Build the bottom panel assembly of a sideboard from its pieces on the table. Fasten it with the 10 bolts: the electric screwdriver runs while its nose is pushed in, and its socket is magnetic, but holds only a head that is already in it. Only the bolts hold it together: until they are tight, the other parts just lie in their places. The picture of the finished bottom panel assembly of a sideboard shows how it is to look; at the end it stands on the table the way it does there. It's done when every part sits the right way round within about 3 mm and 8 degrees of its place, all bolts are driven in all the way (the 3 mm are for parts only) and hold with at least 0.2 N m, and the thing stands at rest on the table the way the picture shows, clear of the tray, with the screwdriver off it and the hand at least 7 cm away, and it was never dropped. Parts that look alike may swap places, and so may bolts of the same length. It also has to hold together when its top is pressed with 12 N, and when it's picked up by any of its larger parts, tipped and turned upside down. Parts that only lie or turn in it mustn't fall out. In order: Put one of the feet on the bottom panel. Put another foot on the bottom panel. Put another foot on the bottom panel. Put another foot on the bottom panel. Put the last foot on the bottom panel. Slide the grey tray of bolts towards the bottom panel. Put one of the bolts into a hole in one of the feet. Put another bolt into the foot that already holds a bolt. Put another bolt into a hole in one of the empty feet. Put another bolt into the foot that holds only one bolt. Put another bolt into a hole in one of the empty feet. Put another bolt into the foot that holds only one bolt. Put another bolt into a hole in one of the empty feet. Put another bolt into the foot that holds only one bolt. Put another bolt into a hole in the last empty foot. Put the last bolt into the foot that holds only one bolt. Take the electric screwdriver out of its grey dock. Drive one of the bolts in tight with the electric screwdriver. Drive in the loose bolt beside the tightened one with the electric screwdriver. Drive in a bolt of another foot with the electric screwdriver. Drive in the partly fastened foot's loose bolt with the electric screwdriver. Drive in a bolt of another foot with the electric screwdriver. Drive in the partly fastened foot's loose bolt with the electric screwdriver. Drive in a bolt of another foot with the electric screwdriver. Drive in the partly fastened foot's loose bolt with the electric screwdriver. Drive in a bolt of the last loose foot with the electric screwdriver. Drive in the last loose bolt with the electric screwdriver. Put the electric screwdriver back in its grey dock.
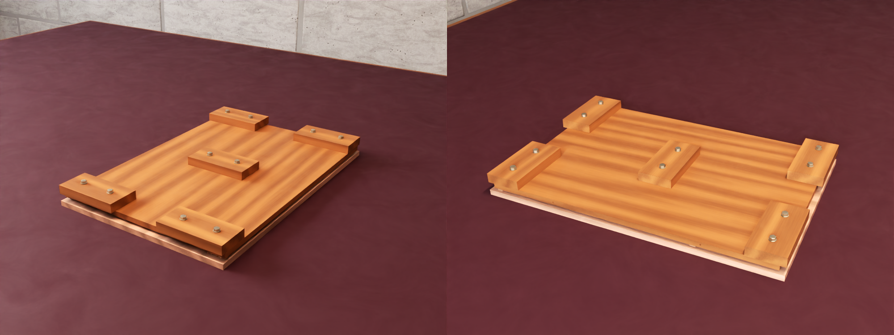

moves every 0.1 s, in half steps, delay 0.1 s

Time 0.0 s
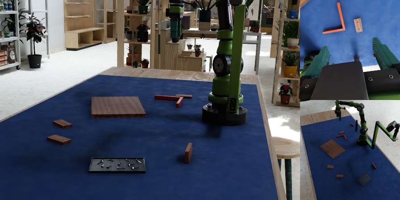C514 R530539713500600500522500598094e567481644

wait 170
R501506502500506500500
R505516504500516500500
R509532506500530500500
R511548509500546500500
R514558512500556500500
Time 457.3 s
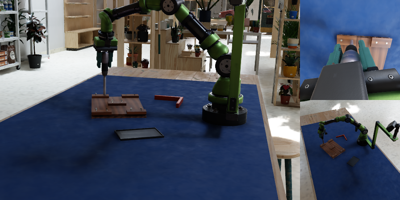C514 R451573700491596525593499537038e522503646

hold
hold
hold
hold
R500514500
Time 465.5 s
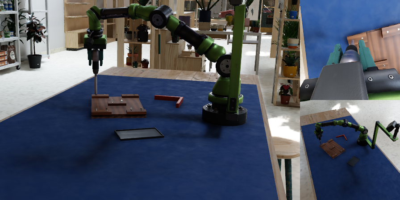C514 R442571699498596528600500506037e512515646

hold
hold
hold
hold
hold
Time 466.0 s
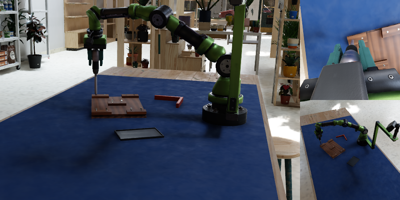C514 R442571699498596528600500506037e512515646

hold
hold
hold
hold
hold
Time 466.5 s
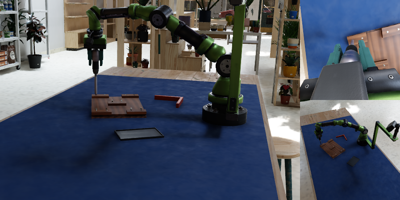C514 R442571699498596528600500506037e512515646

hold
hold
hold
hold
hold
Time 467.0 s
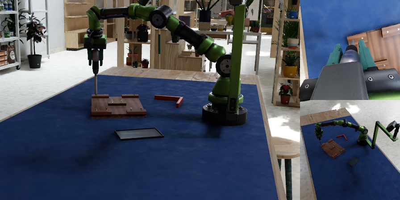C514 R442571699498596528600500506037e512515646

hold
hold
R500508500
R500512500
hold
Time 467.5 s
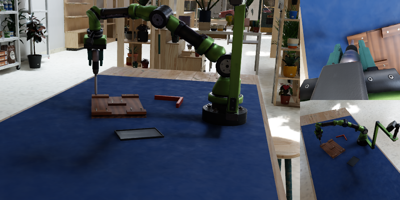C514 R442571699498596528600501506037e512515646

R499510498
R499512498
hold
R500512500
R500512500
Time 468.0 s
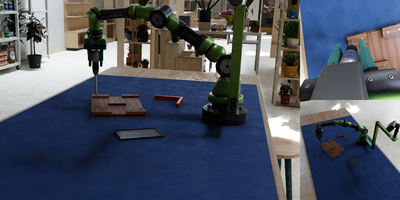C514 R442572699498596528600500506037e512515646

R500512500
R499514498
hold
hold
hold
